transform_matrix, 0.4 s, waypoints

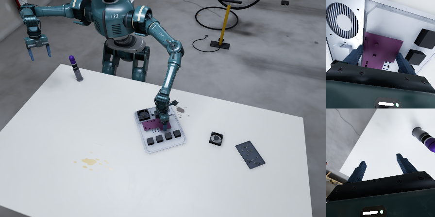R 435 -300 268, 24 0 -97, -81 56 -20, 84. L 521 480 25, 1 -1 -100, 82 58 0, 90. Base. Camera 1260 710 1136, -59 -18 -78, -29 96 0
right matrix: -0.543 -0.806 0.237 0.435 -0.829 0.559 0.001 -0.300 -0.133 -0.196 -0.972 0.268; gripper: 0.084
left matrix: -0.577 0.817 0.010 0.521 0.817 0.577 -0.014 0.480 -0.017 0.000 -1.000 0.025; gripper: 0.090
base: 0.000 0.000 0.000

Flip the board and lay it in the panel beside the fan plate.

right matrix: -0.543 -0.806 0.237 0.435 -0.829 0.559 0.001 -0.299 -0.133 -0.196 -0.972 0.268
left matrix: -0.576 0.817 0.006 0.520 0.817 0.576 -0.016 0.481 -0.016 -0.004 -1.000 0.023; gripper: 0.101
